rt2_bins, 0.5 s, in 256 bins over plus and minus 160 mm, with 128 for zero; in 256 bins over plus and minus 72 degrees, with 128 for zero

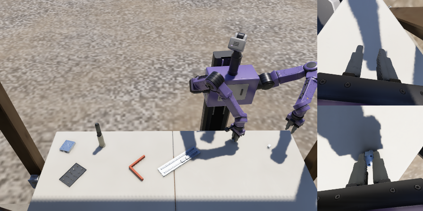R 344 -2 25, -1 0 -100, -91 -41 0, 15. L 400 327 150, 0 0 -100, 86 51 0, 30. Base. Camera 1464 -602 1486, -72 4 -70, 8 100 -2

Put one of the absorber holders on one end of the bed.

0 136 88 165 128 128 161 255 138 72 91 128 128 148 174 128 128 128
